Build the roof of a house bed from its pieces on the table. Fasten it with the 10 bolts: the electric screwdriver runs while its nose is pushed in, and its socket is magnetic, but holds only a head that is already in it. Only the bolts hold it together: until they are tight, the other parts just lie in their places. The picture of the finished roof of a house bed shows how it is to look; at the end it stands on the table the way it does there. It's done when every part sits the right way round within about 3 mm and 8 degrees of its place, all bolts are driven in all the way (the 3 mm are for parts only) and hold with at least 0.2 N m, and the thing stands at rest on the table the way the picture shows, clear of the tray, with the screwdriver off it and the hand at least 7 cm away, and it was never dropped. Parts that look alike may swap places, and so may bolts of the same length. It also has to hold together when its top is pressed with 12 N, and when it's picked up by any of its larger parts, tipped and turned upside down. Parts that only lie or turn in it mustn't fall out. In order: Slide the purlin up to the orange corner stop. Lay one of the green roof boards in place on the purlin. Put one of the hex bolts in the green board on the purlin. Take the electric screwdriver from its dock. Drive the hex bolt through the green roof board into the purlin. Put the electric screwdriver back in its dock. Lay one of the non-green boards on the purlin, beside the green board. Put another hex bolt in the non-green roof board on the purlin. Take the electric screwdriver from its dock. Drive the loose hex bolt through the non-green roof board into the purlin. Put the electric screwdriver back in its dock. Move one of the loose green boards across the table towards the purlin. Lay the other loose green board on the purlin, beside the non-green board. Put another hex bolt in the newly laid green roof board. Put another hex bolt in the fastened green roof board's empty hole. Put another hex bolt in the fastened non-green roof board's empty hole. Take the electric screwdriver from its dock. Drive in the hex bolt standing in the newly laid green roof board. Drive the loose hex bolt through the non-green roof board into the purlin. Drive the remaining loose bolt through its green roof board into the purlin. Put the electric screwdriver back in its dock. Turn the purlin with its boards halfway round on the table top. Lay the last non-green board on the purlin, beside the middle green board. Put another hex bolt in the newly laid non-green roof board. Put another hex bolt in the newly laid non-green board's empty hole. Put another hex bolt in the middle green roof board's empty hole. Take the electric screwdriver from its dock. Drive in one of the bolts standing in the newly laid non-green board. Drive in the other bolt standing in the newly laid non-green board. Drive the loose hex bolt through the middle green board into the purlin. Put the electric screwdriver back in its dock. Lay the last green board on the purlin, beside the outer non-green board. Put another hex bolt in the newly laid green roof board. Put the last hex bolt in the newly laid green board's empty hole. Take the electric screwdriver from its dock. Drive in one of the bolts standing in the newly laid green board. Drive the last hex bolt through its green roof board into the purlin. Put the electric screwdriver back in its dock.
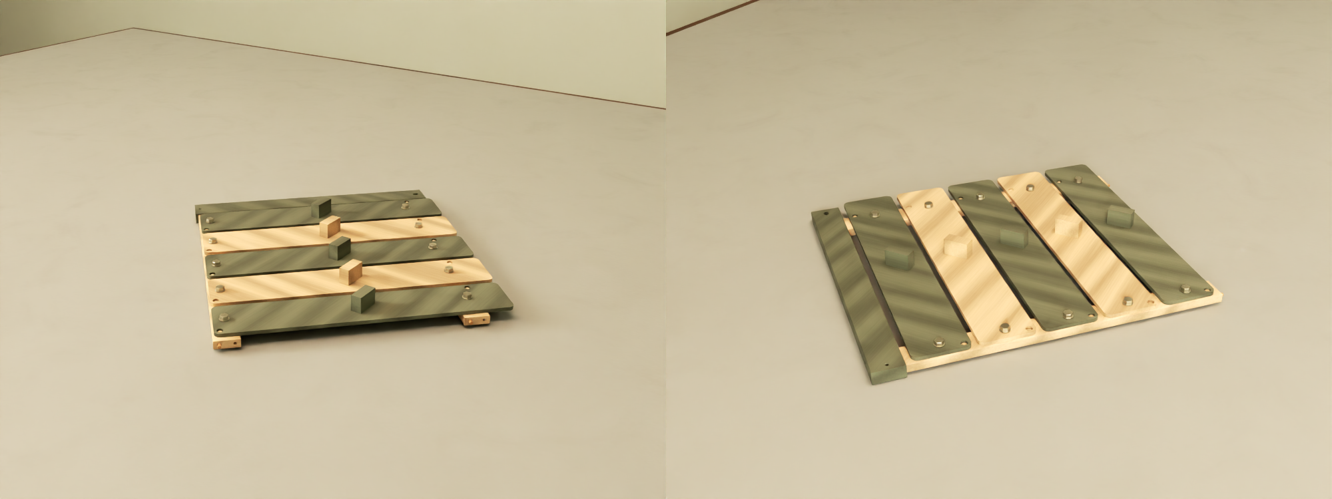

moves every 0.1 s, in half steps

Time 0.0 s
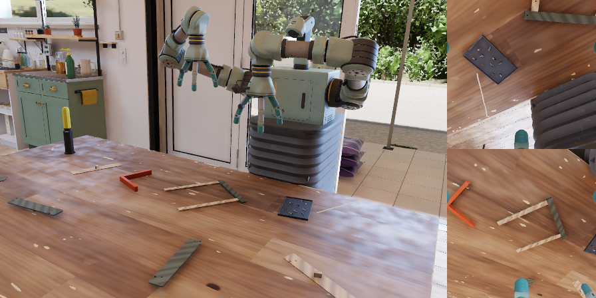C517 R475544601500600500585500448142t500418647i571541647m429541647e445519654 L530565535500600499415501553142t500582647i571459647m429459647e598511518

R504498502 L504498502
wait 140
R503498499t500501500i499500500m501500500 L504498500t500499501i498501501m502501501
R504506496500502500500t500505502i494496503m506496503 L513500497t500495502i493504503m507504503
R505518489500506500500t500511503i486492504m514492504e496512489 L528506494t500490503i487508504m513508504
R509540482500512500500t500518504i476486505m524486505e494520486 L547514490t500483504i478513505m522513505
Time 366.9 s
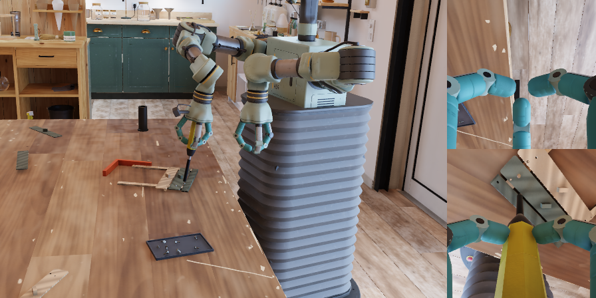C517 R478625659481598503483493598024t500479632i517510633m482510632e471547723 L525616622499600500579500561015t500516633i513493633m486492633e583545585

R500504504
R501504504
R501502504
R503502501
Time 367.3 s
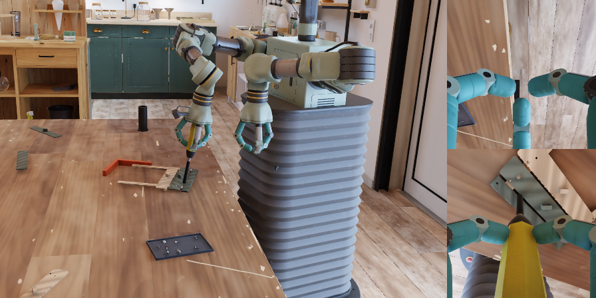C517 R478626659481598503483494598024t500479632i517510633m482510632e471548722 L525616622499600500579500561015t500516633i513493633m486492633e583545585

hold
R501502502
hold
hold
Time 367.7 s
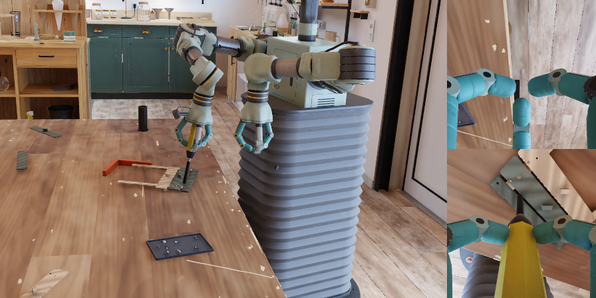C517 R478626659481598503483493598024t500479632i517510633m483510632e471548722 L525616622499600500579501561015t500516633i513493633m486492633e583545585

hold
hold
hold
R501502504i488492492
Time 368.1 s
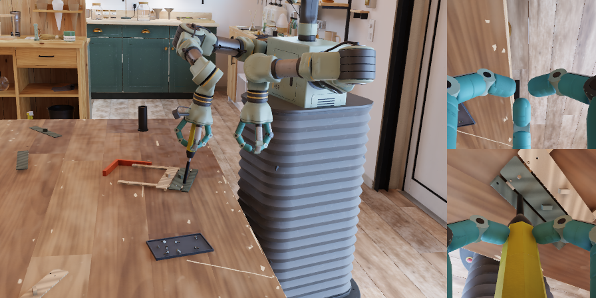C517 R478626659481598503483493598024t500479632i517510633m483510632e471548722 L525616622499600500579500561015t500516633i513493633m486492633e583545585

R501504504
R500506504
hold
R500506504501498497500
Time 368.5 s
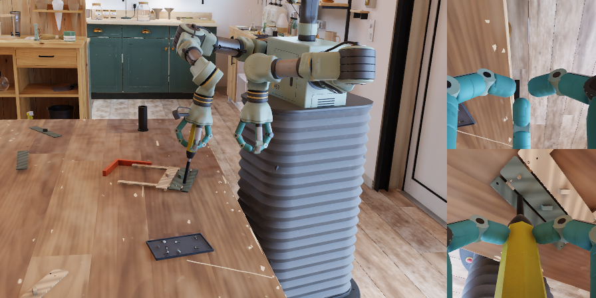C517 R478627659481598503483493598024t500479632i517510633m483510632e471548722 L525616622499600500579501561015t500516633i513493633m486492633e583545585

hold
R501506504m513491490
hold
R501506504
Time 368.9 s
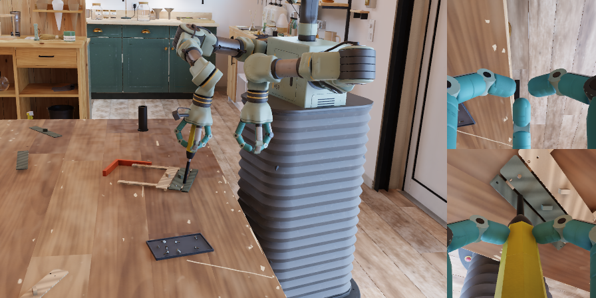C517 R478627659481598504482493598024t500479632i518510633m483511632e471548722 L525616622499600500579501561015t500516633i513493633m486492633e583545585

hold
hold
R499506503
hold
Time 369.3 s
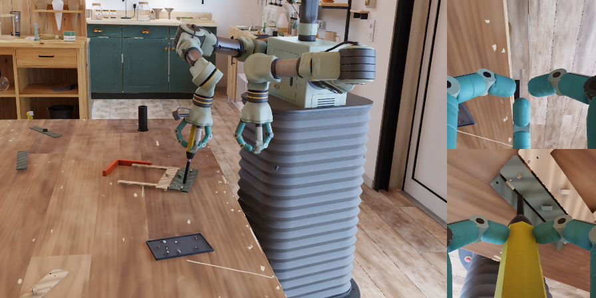C517 R478627659481598504482493598024t500479632i517510633m483511632e471548722 L525616622499600500579501561015t500516633i513493633m486492633e583545585

R501506502
hold
R501506504
hold
R502506506
hold
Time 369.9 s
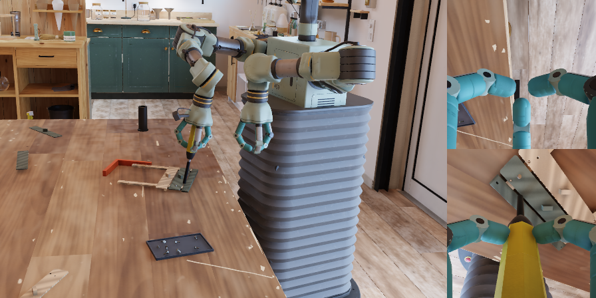C517 R478627659481598504482493598024t500479632i517510633m483510632e471548722 L525616622499600500579501561015t500516633i513493633m486492633e583545585

R500506504
Rm513490489
hold
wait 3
Re508488493
